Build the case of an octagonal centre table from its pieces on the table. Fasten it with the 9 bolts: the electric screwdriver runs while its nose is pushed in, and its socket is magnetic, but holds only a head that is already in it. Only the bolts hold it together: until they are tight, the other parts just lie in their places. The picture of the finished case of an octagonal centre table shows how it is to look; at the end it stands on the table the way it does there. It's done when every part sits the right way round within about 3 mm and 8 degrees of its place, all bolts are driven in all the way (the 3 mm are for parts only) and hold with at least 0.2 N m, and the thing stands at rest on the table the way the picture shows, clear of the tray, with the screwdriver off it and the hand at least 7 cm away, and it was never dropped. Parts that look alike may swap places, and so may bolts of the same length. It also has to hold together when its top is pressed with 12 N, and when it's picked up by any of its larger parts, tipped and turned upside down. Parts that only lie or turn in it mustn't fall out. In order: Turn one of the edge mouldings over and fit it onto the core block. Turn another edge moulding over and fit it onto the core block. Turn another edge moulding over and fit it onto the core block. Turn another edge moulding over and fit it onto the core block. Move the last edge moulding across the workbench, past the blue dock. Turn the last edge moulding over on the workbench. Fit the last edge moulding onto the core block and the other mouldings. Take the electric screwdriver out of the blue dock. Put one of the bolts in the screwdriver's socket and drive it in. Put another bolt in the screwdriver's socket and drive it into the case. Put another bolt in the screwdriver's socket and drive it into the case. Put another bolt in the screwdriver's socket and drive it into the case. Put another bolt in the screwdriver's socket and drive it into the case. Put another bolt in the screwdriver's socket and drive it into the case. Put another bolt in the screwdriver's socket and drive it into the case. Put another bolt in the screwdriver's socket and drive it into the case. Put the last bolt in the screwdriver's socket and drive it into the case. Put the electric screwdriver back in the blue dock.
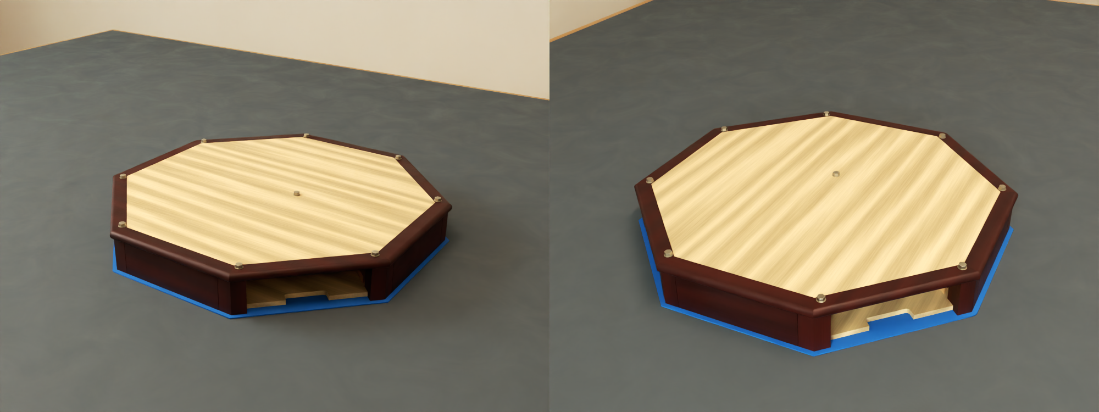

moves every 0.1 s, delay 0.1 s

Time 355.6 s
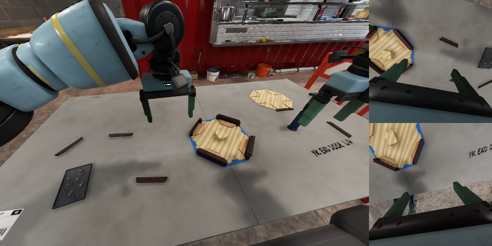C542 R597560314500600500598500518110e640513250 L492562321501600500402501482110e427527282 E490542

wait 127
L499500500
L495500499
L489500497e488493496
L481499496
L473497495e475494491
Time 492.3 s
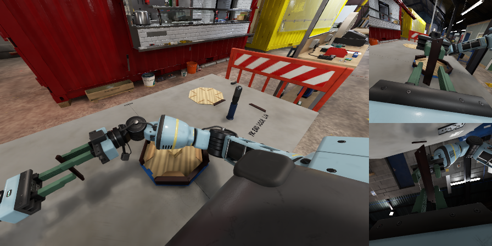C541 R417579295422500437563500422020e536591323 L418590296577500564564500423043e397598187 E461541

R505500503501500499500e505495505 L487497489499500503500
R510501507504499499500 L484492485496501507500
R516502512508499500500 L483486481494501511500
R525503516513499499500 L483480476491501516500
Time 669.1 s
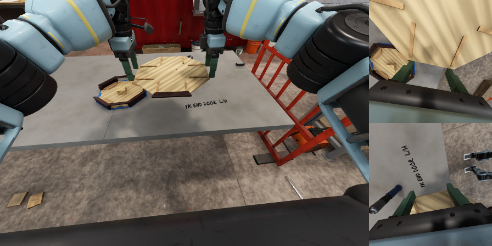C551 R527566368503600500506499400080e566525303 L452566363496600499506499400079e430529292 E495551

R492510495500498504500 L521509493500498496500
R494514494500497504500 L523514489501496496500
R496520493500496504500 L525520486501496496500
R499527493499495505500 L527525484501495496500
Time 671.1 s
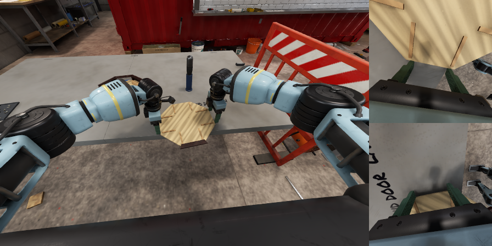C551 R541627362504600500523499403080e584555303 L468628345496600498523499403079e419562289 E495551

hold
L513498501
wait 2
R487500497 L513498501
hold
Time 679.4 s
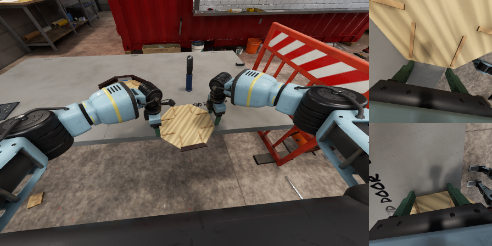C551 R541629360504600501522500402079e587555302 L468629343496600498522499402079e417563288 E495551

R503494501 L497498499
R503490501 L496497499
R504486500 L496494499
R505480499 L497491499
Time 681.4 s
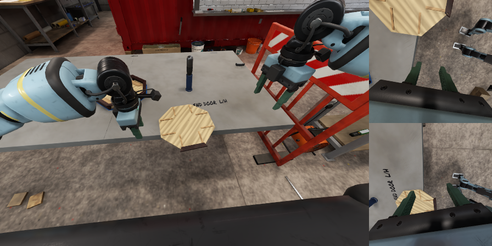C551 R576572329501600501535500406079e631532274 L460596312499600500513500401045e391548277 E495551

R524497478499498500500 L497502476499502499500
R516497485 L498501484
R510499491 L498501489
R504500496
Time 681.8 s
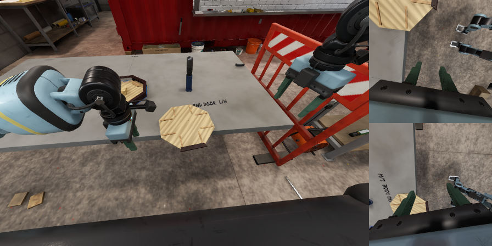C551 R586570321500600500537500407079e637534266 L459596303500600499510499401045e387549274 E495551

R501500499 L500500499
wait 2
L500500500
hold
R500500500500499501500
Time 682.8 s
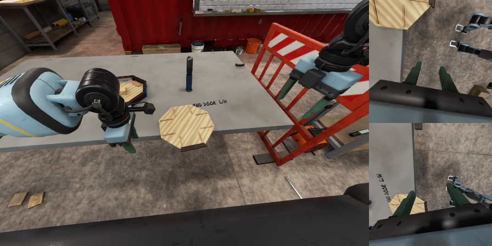C551 R586570320500600500538500407079e637534265 L459596302500600499510499401045e387549274 E495551

hold
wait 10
L502501499500500499500
L505503498499500498500
L508505498499499496500
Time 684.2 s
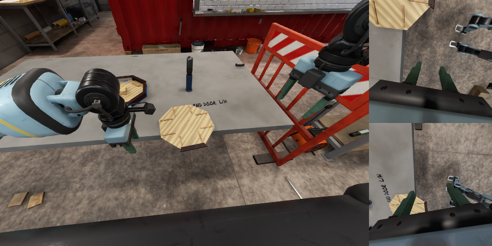C551 R586570320500600500538500407079e637534265 L460597301502600498510498401045e387550274 E495551

L512507497498499493500e499503499
L515509495497498491500
R500500500 L518509494497497490500e499505498
L522509493497496488500
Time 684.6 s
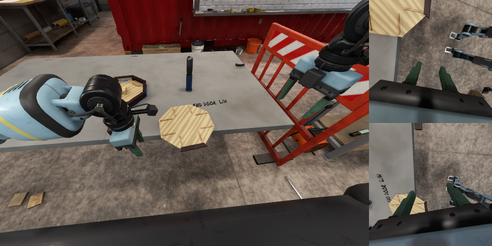C551 R586570320500600500538500407079e637534265 L466600300514599495513493401045e387552274 E495551

L525510492496496486500e498508497
L527510491494495485500e498508497
L529507492494493484500e498509497
L530506492494492482500e497511496
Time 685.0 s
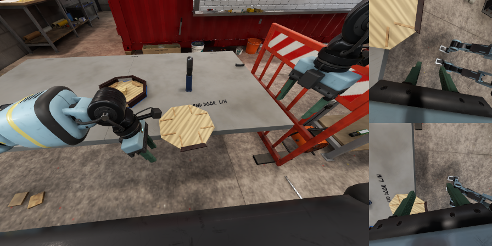C551 R586570320500600500538500407079e637534265 L478604296536593490519482403045e386556273 E495551

L531505491493491481500e497512495
L532502492492490480500e497512494
L531499493491489479500e497513494
L530498495490487479500e497514493
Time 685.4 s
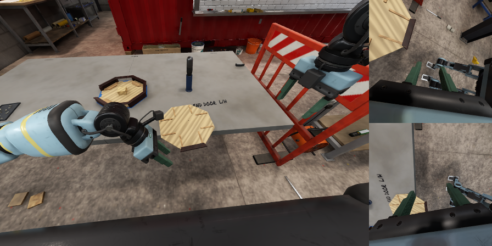C551 R586570320500600500538500407079e637534265 L492605293564576487525464410045e385561271 E495551

L529495498490486479500e498514493
L526492501489485479500e498513493
L522493504488484479500e497515492
L518492507489482479500e497514491
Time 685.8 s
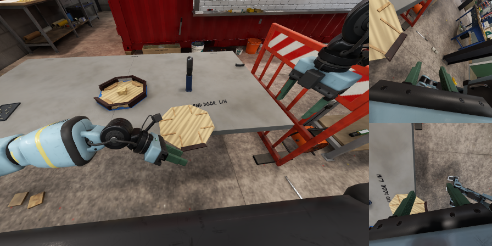C551 R586570320500600500538500407079e637534265 L503603293586550494529441425045e385567268 E495551

L514492510489481480500e497514491
L509492513488481481500e498514491
L505493515488481481500e498513491
L500495517488480482500
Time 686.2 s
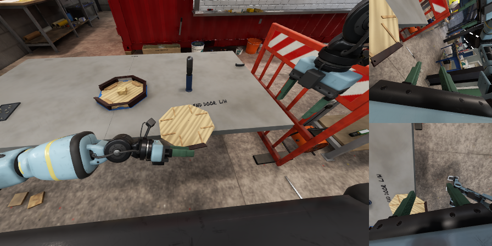C551 R586570320500600500538500407079e637534265 L508600299596524514528421446045e384573264 E495551

L495498519488480484500
L491501519489480485500
L487503519490480486500e498511492
L484505518491480487500
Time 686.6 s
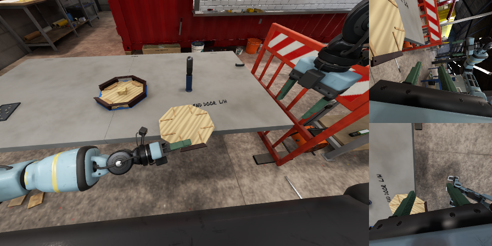C551 R586570320500600500538500407079e637534265 L504600307591506541521407469045e383578260 E495551

L482507517491481488500e499508492
L480509514491482490500
L479511512492482491500e499507493
L479511511493484492500
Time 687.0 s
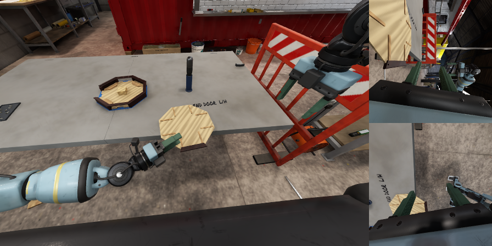C551 R586570320500600500538500407079e637534265 L495604313576500565512402486045e382582257 E495551

L480511509494485493500e500506495
L481511507494486494500
L483510505495488495500e500505496
L484509504496490496500
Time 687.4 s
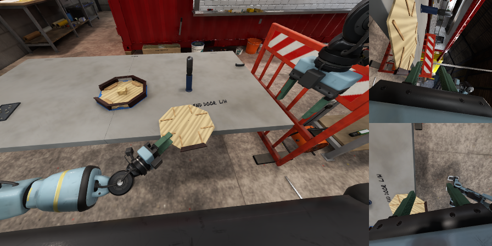C551 R586570320500600500538500407079e637534265 L487609316561500579504400497045e382585254 E495551

L487507502497492497500
L490505501498494498500e500501498
L493504501499496499500
L497502501499498499500
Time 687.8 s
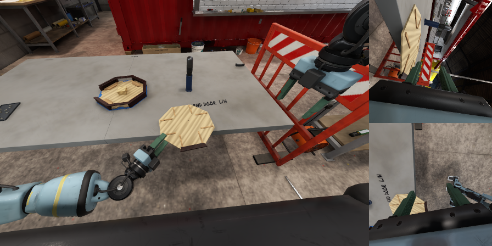C551 R586570320500600500538500407079e637534265 L482611317554500584501400500045e382586253 E495551

L499501500
L500500500
hold
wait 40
L500504500
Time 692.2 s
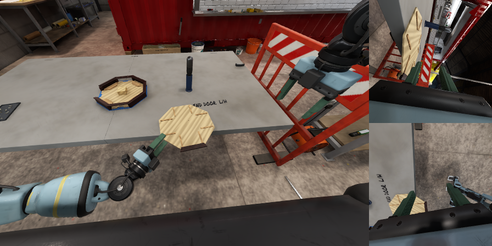C551 R586570320500600500538500407079e637534265 L482611317553501585500400501045e382586253 E495551

L500510501
L501519502
L503527502e510512501
L504532503
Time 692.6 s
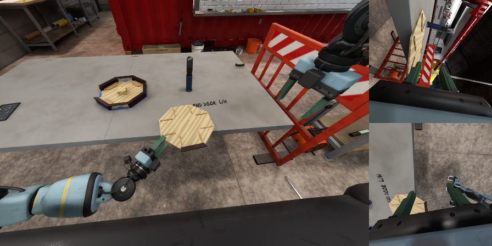C551 R586570320500600500538500407079e637534265 L482619318553500585500400501045e384589252 E495551

L505532505
L507525509
L509517514
L511509518e515504513
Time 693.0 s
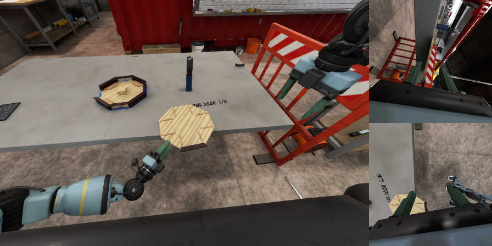C551 R586570320500600500538500407079e637534265 L485630322553500585500400500045e391595254 E495551

L511503519
L511500519
L510500517
L508500514
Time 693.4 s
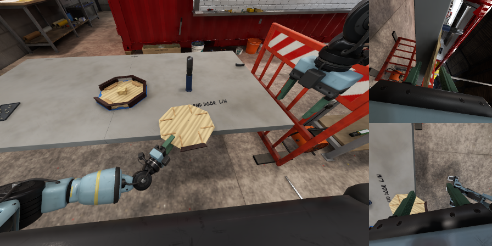C551 R586570320500600500538500407079e637534265 L490631330553500585500400500045e397596259 E495551

L505500510
L503500505
hold
hold
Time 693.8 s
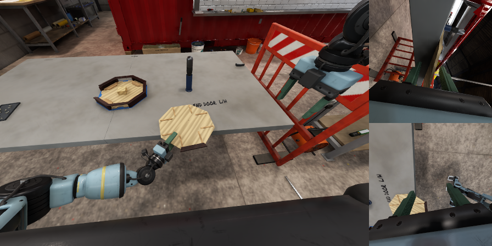C551 R586570320500600500538500407079e637534265 L492631333553500585500400501045e399596260 E495551

L500500500500500500460
L500500500500500500460
L500500500500500500461
hold
hold
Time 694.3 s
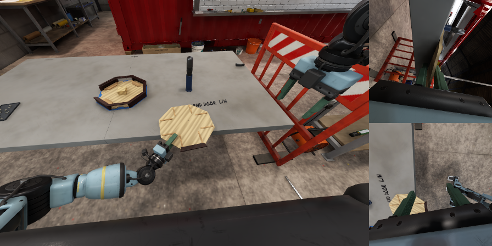C551 R586570320500600500538500407079e637534265 L492631333553500585500400500004e399596260 E495551

hold
hold
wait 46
L500497500500499501500
L500493500501499503500
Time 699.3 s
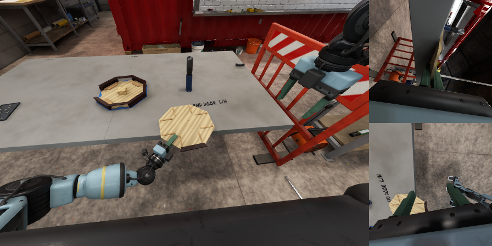C551 R586570320500600500538500407079e637534265 L492631333553500585500400500003e399596260 E495551

L499485501503500505500
L499478501506500507500e493487506
L500472501509500511500
L500468501511500514500
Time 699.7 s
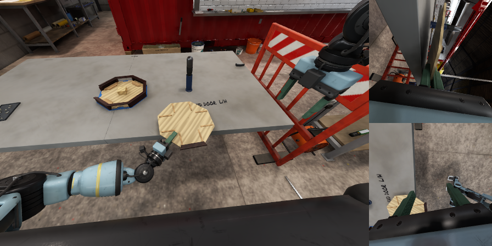C551 R586570320500600500538500407079e637534265 L491622333553501585513401493003e396591263 E495551

L500465500512500517500
L501463499514501519500e492474514
L501464499515500520500
L501465499514500521500
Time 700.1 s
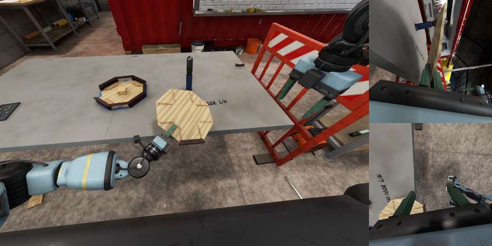C551 R586570320500600500538500407079e637534265 L491607333552500585541412475003e392580268 E495551

L501467500514500521500
L500470501515500521500
L500474500515500521500e498472511
L500475501515500521500
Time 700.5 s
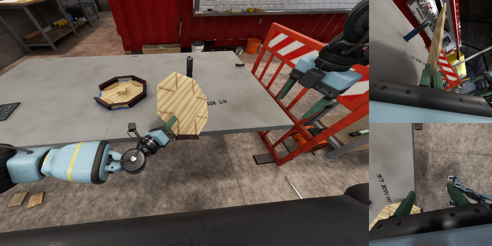C551 R586570320500600500538500407079e637534265 L491594333552501585567438459003e391569273 E495551

L500478501514500521500
L500481500514500521500
L500485500515500521500
L501489500515500521500e504479508
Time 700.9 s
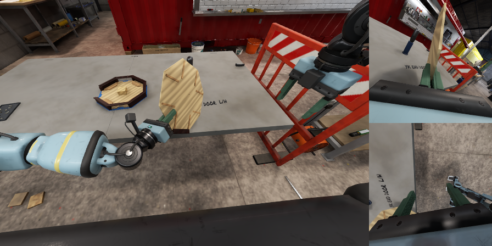C551 R586570320500600500538500407079e637534265 L491586333552500585582473450003e391558276 E495551

L501494500514500521500
L500497501514500521500
L500501500514500521500
L500504500514500521500
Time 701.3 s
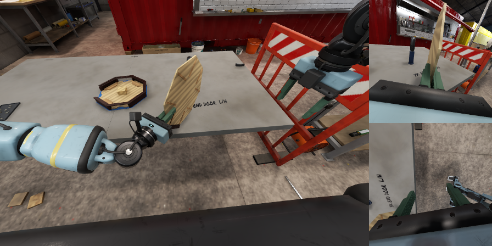C551 R586570320500600500538500407079e637534265 L491584333552500585585513448003e393551279 E495551

L501508500514500521500e510490507
L500512500514500521500
L500516500514500521500e506506503
L500519500514500522500e504514502
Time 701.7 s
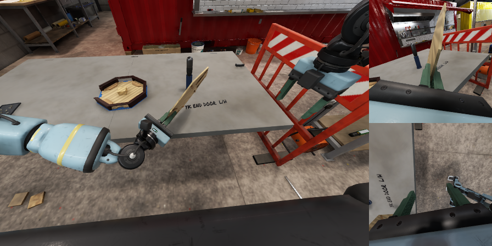C551 R586571320500600500538500407079e637534265 L491590333553500585574550455003e397550282 E495551

L500522500514500521500e503518500
L500525500514500521500e502524498
L500528500514499521500e503525498
L500532499514500521500e505525498
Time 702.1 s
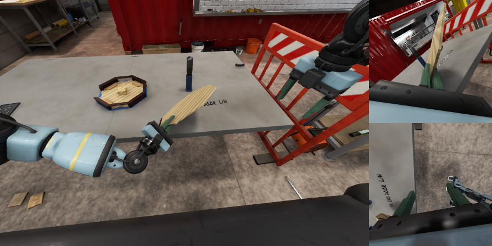C551 R586570320500600500538500407079e637534265 L491600333552500585552579468003e399558281 E495551

L500532500514500521500e504526495
L500534500513500521500e504529493
L500533500513500520500e506527494
L500533499512500518500e506526493
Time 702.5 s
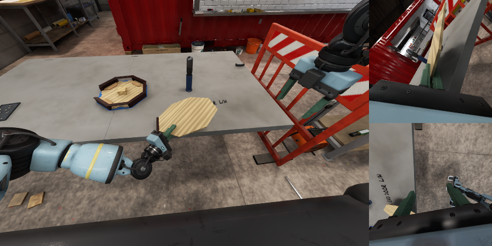C551 R586570320500600500538500407079e637534265 L492615333553500585522597487003e401570279 E495551

L499529499510500515500
L499523500508500512500
L500515500506500509500
L500509500504499506500
